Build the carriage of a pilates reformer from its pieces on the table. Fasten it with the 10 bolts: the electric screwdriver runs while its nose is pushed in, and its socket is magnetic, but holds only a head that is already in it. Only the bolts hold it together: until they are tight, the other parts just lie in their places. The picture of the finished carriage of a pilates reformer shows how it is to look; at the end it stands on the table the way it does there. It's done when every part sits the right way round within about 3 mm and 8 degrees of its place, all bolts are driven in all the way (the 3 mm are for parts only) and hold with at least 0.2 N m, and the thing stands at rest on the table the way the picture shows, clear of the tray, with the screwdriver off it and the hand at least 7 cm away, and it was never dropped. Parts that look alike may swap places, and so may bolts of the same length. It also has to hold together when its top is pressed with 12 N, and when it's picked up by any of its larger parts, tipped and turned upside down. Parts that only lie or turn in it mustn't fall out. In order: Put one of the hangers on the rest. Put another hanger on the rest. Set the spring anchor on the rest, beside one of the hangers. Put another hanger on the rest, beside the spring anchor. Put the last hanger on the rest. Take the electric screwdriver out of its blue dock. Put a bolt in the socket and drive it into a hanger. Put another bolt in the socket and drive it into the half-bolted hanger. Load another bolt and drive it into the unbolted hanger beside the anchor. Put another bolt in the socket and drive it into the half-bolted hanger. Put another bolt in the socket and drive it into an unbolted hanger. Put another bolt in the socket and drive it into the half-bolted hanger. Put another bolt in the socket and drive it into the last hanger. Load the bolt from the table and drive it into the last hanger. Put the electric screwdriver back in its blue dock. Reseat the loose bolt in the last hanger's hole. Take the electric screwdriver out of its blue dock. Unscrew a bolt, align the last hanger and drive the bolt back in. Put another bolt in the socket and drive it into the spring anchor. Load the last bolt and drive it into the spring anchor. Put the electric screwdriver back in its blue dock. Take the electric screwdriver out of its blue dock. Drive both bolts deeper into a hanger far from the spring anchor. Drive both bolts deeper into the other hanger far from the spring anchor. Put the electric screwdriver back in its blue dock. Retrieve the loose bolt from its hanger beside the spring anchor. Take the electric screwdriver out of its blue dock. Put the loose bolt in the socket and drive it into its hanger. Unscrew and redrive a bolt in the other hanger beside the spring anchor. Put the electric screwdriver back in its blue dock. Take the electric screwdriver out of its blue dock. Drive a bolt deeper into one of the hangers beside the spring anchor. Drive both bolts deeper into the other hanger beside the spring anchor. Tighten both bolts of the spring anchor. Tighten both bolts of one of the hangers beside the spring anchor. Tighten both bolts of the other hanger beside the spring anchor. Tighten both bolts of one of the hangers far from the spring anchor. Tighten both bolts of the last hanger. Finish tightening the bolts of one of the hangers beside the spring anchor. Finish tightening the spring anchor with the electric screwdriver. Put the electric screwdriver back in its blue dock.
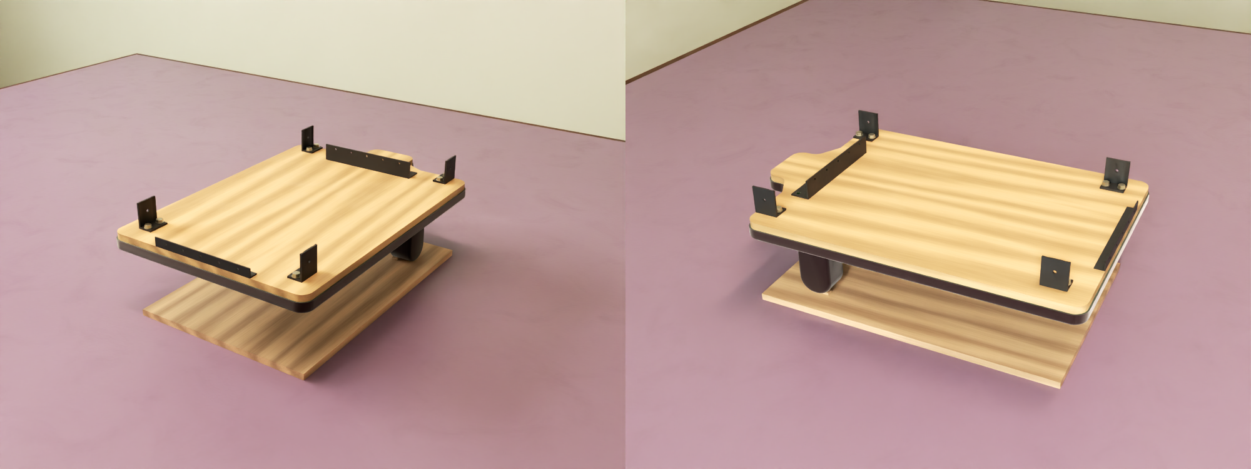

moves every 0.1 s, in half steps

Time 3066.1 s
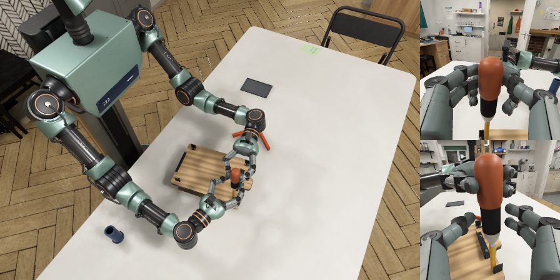C556 R510720353566503575575498434043t500469645i512530646m488530646e406715355 L512708354464503407407500536027t500523644i512479646m488479646e468712455

R498504501t500504500i500497500m500497500 L498502504
R497504502t500505500i500496500m500496500 L498502501
R497502502t500505500
Rt500505500i500496500m500496500 L497500502
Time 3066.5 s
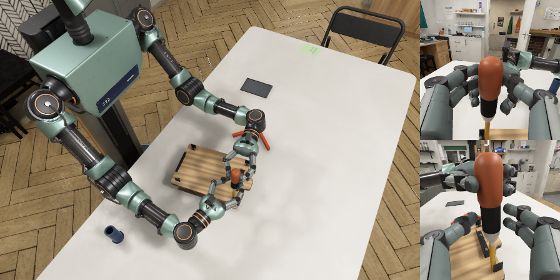C556 R510721353566503575575499434036t500474645i512526646m488526646e406715355 L512708354464503407407500536027t500523644i512479646m488479646e468712455

Rt500505500i500496500m500496500 L497500502
Rt500505500
Rt500505500i500496501m500496501
Rt500502500i500496501m500496501
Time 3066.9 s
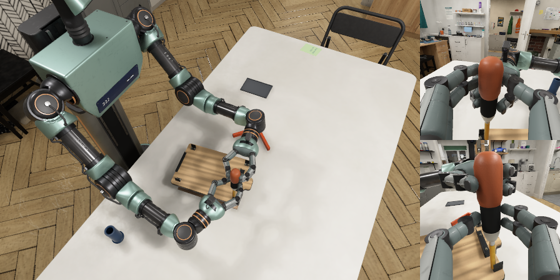C556 R510721353566503575575498434027t500479646i512523647m488523647e407715355 L512708354464503407407500536027t500523644i512479646m488479646e468712455

Rt500499500i500501500m500499500
R500498503t500513495i500491497m500491497
Rt500526488i500482493m500482493
Rt500534481i500474489m500475489
hold
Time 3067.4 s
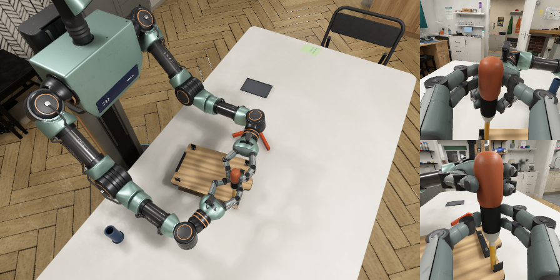C556 R510721353566503575575498434023t500481644i512521646m488521646e407715355 L512708354464503407407500536027t500523644i512479646m488479646e468712455

Rm500475489
Rt500532483
hold
hold
Ri500474489
hold
hold
hold
hold
Rm500474489
hold
hold
Rt500531483
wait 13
Rt500531484
hold
hold
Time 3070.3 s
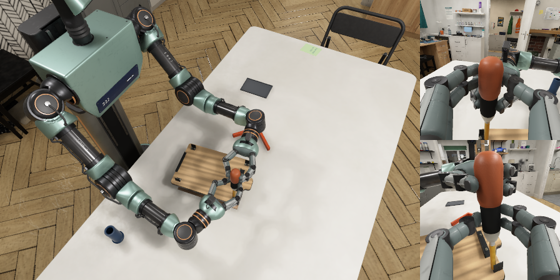C556 R510721353566503575575498434023t500481644i512521646m488521646e407715355 L512708354464503407407500536027t500523644i512479646m488479646e468712455

hold
hold
hold
hold
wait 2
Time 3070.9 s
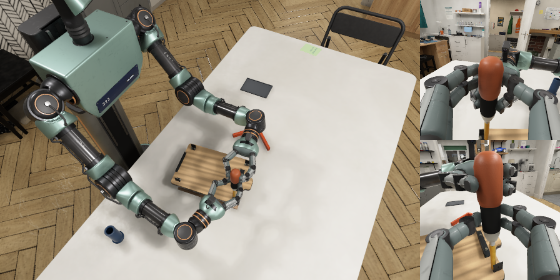C556 R510721353566503575575498434023t500481644i512521646m488521646e407715355 L512709354464503407407500536027t500523644i512479646m488479646e468712455

hold
Li500526489
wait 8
Lt500483494i500514495m500514495
Lt500501500i500501500m500501500
Lt500502500i500499500m500499500
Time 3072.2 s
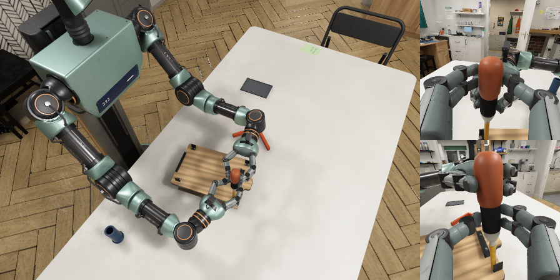C556 R510721353566503575575498434023t500481644i512521646m488521646e407715355 L512709354464503407407500536030t500524645i512478646m488478646e468712455

Lt500502500i500498500m500498500
Lt500503500i500497500m500497500
Lt500506500i500492500m500493500
Lt500507500m500493500
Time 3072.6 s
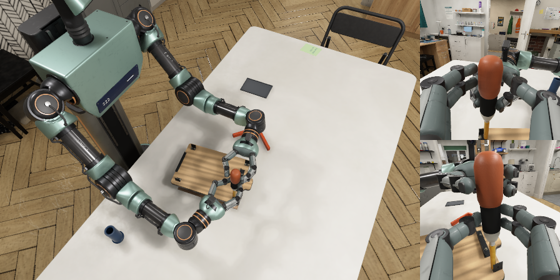C556 R510721353566503575575498434023t500481644i512521646m488521646e407715355 L512709354464503407407499536039t500529645i512473647m488473647e468712455

Lt500504500
hold
hold
L498498504497500500500t500500501
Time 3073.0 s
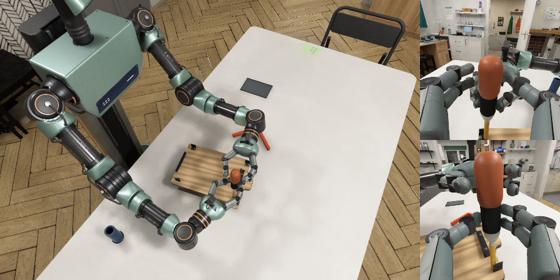C556 R510721353566503575575499434023t500481644i512521646m488521646e407715355 L512709354464503407407500536046t500532645i512469647m488469647e468712455

L496498505496500501500
L498498507493500500500
L498496507491500502500
hold
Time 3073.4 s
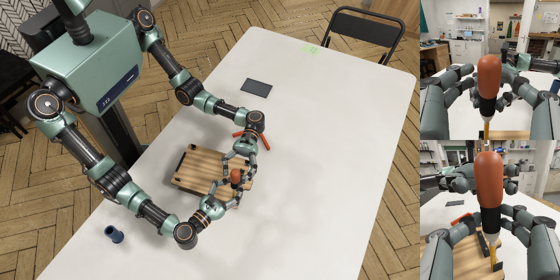C556 R510721353566503575575499434023t500481644i512521646m488521646e407715355 L512709355464498407407500536046t500532646i512469647m488469647e468713456

hold
L497496502
Lt500494500i500505500m500505500
hold
Lt500494500i500505500m500505500
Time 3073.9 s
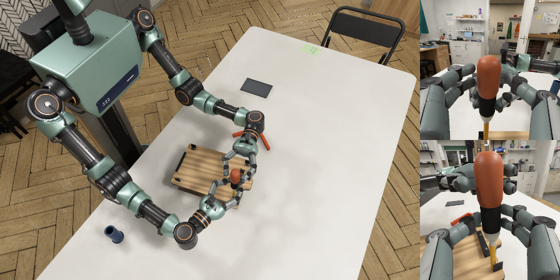C556 R510721353566503575575498434023t500481644i512521646m488521646e407715355 L512709355464498407407501536039t500528646i512472646m488472647e468713456

Lt500494500i500505500m500505500
Lt500494500i500505500m500505500
Lt500494500i500499500m500501500
Lt500493498i500505499m500505499
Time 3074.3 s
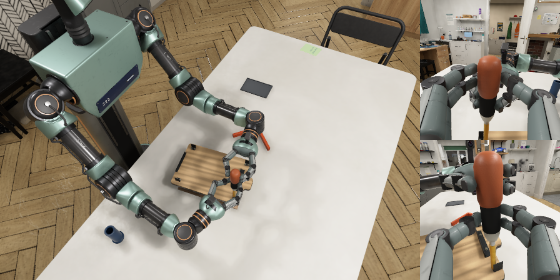C556 R510721353566503575575498434023t500481644i512521646m488521646e407715355 L512709355464498407407501536032t500523646i512474647m488475647e468713456

Rt500530485 Lt500481492i500515495m500515495
Lt500470484i500526490m500526490
Lt500468482i500528489m500528489
Rm500474488 Lt500468483i500528489m500528489
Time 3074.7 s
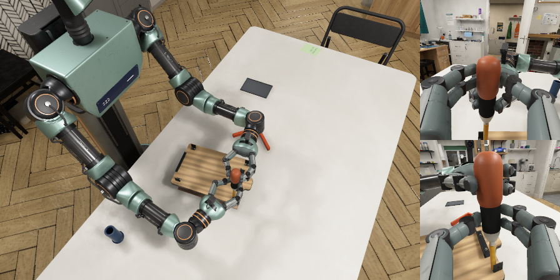C556 R510721353566503575575498434023t500481645i512521646m488521646e407715355 L512709355464498407407500536027t500520645i512475646m488475646e468713456

hold
R496496501499500498500
Rt500531484
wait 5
R497500502 L498502504
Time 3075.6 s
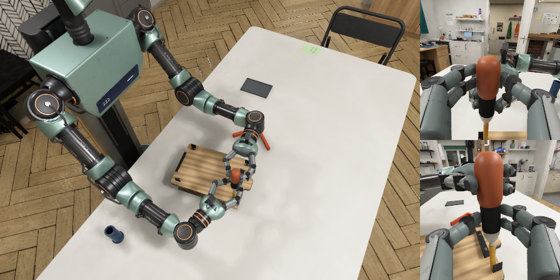C556 R510721353566503575575498434023t500481645i512521646m488521646e407715355 L512709355464498407407500536027t500520645i512476646m488476646e468713456

R497506502 L501506504
R496510501 L501510504
R496512501 L500512503
R497510500 L500510503
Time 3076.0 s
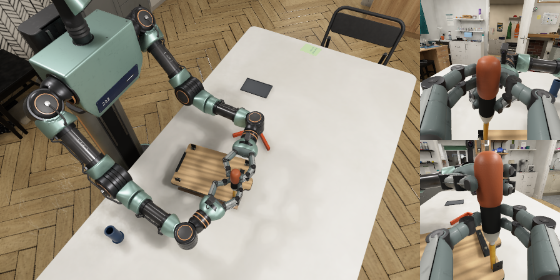C556 R510723353566502575575497434023t500481645i512521646m488521646e407715355 L512710355464498407407501536027t500520645i512476646m488476646e468713456

L500506503500500500500m500528489
L500504503
Ri500474488 L500504503500500500500
hold
